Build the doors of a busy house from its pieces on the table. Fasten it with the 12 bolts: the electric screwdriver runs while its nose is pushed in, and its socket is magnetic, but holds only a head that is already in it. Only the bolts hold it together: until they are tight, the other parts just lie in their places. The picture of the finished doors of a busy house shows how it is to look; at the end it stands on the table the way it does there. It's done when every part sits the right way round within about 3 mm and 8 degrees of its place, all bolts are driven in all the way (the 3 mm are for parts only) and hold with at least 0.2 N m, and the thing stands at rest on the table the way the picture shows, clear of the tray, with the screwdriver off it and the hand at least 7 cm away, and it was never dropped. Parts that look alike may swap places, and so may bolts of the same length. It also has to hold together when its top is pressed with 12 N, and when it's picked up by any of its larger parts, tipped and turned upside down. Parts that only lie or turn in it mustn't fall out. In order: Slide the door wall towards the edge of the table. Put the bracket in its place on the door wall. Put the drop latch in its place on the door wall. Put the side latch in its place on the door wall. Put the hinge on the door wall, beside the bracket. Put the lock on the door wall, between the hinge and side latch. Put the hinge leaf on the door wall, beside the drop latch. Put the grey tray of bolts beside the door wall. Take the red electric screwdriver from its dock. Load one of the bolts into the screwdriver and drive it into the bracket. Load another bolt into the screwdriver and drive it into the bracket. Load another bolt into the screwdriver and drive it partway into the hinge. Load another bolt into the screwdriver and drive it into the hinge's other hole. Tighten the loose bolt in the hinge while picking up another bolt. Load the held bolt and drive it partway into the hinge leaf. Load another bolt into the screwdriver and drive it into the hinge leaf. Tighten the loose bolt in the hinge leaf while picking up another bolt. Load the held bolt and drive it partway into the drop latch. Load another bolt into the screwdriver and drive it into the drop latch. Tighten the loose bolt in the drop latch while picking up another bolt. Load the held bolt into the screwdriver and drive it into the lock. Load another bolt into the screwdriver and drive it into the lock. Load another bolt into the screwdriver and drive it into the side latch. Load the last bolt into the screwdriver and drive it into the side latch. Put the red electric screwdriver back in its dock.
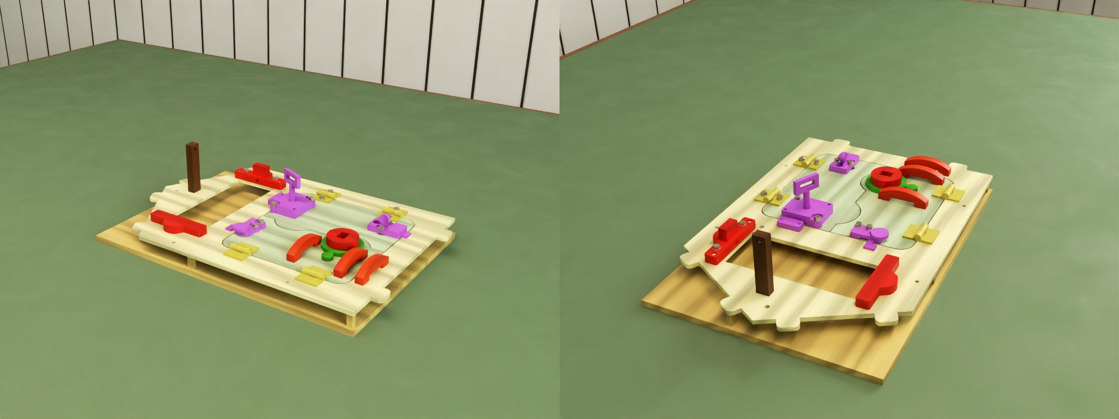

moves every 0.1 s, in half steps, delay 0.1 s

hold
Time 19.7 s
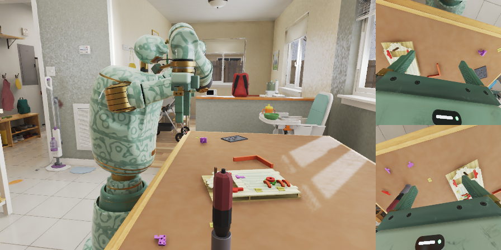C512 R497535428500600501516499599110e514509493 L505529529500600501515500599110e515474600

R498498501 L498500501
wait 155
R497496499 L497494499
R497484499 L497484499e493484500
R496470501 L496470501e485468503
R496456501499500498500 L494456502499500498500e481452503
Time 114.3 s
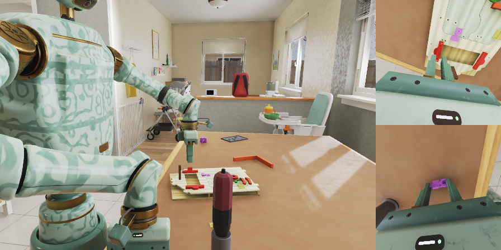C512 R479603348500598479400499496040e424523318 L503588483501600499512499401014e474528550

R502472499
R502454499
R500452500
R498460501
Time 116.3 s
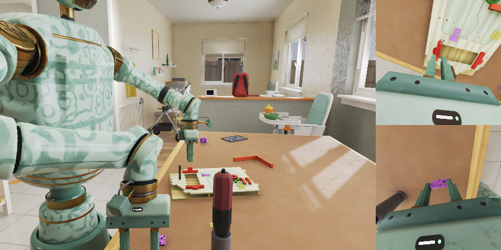C512 R479590349500598479400499496040e424518316 L503587482501600499513499401014e475527549

R523442574523506487500 L510464457479448512500
R532452594535508481500 L510470454473430518500
R535464609546512479500 L509474456471420524500
R536472615554514476500 L508476454471416529519
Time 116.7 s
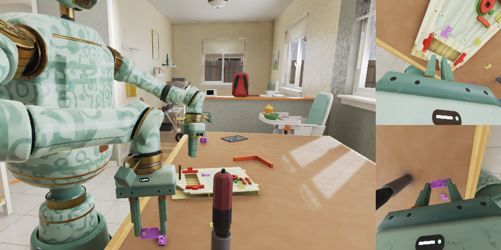C512 R484579363508599493400508501040e427517316 L506580474496599486547490412014e477525547

R539474619558514475500 L509478456475418534500
R540472620558512475500 L510478454475418538500
R541470619559512477500 L512476453476420543500
R542468616560512479500 L510476454476424547500
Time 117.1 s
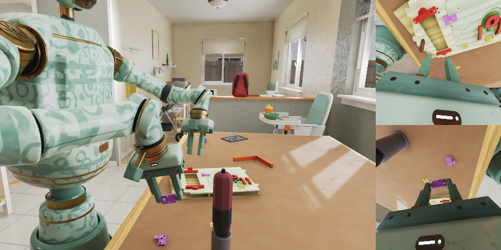C512 R492574387525593529403521516040e428521319 L508575464488592463590494457033e477526547

R542468614562510480500 L510474454480428552500
R539470611561510483500 L512474456480430557500
R533478603553508486500 L512474456481432561500
R529490586540506488500 L510476457483436564500
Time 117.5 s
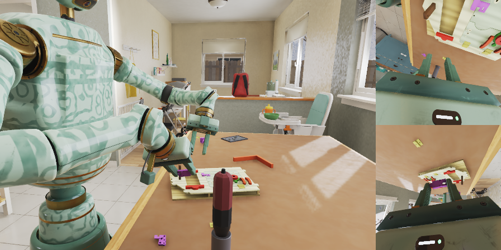C512 R501567413540566564409522534040e429535327 L511569454481577440594533512033e478528545

R527506569526504492500 L509474456485440568500
R526518553 L510474454485446568500
R521522539 L507482457487456559500
R515518526 L504494459490468546500
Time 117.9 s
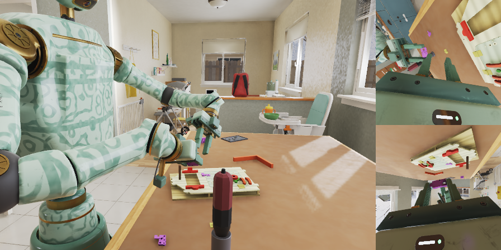C512 R507569426544553573410520539040e433543336 L513564445476560424556573540033e479530541

R507510514 L495508457495482528500
L490520456497492514500
R500500500 L487522463
L489516473
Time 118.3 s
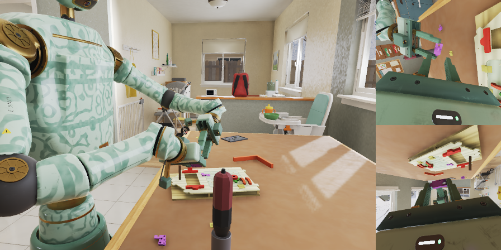C512 R508570429544553572410520540040e434544338 L512567436475552419536583542033e479533535

R500500500 L493508486
hold
hold
hold
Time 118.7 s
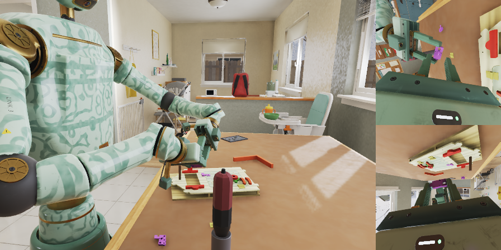C512 R508571429544553572410520539040e434544338 L511569433475553419537583542033e479534534

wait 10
L498500497
L499502491500502500500
L498504487
L498508482500502500500
L495510482500502500500
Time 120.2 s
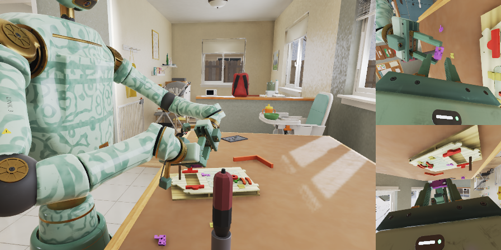C512 R508571429544553572410520540040e434544338 L511569432474553419537583542033e480535533

L494508484
L498506489
L498502494
hold
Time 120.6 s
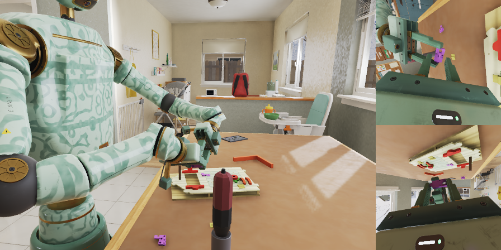C512 R508571429544553572410520539040e434544338 L510571428473552419537583541033e480536530

hold
hold
L498500501500500500483
hold
hold
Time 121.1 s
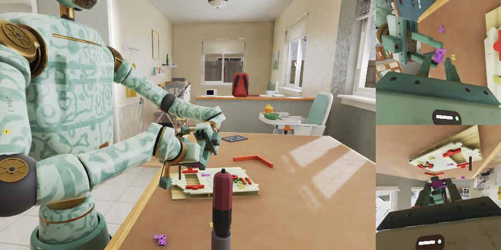C512 R508571429544553572410520539040e434544338 L510571428473552419537583542025e480536530

hold
L501500502500500500490
hold
hold
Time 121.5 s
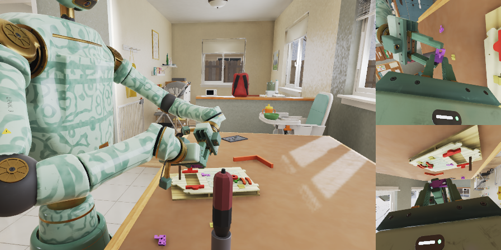C512 R509571429544554572410520540040e434544338 L510571428473552419537583541019e480536530

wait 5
R497498499502500499514
R497498499502500499509
hold
hold
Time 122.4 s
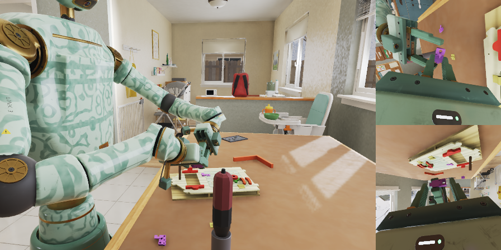C512 R508571429544553573410520540049e433544338 L510571428473553419537583542019e480536530

hold
L497498499
R499496498
R496492493
R489486483
R481480472
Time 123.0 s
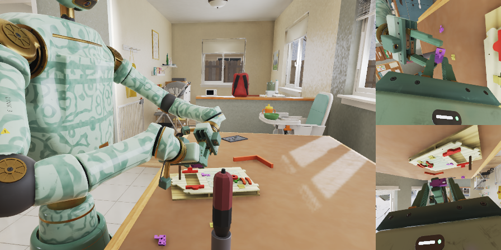C512 R508570428544553573410520540049e433544337 L510571428473552419537583542019e480536530

R475474466
R478476467
R486482476
hold
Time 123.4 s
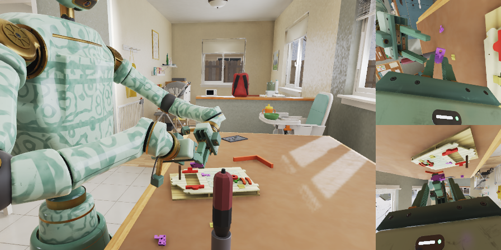C512 R503565421544553572411520540049e428538330 L510571428473552419537583541019e480536530

R499496498
hold
L500498500
hold
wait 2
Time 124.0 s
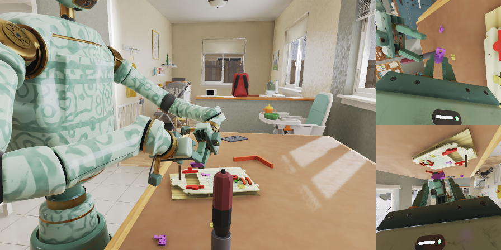C512 R503564421544553573410520540049e428538329 L510571428473552419537583542019e480536530

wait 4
R496496493 L507502510507498500500
R491492487498500501500 L517504522516494502500
R485494474491500504500 L536508546529488504500
R478502464481498508500 L550514568545482506500
R471516457467496515500 L564520585557478505500
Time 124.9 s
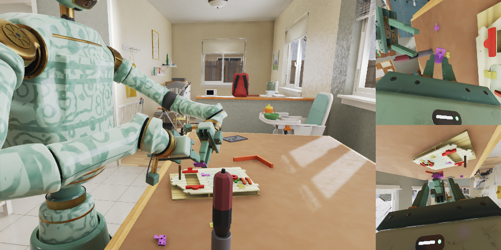C512 R501563417543557570410520539049e427534326 L515573435477564426533576556019e484529532

R468534452453494524496 L571522595561474505500
R467546450444492528500 L570524597562470502500
R464548447439492531500 L568526599562466499500
R463546445437490532500 L570522597560466496500
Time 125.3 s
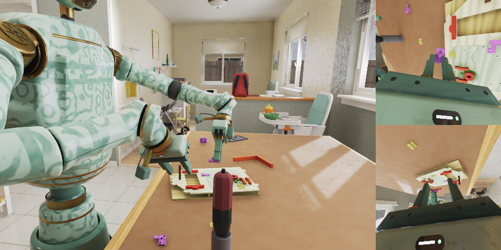C512 R495569408531579553406517530045e431529324 L528577451485586451519551584019e488519532

R465544444439490534500 L573518598558466493500
R468542445443490531500 L570524590552468492500
R473542448453492527500 L565534582542474491500
R478538460467494519500 L550548563529484493500
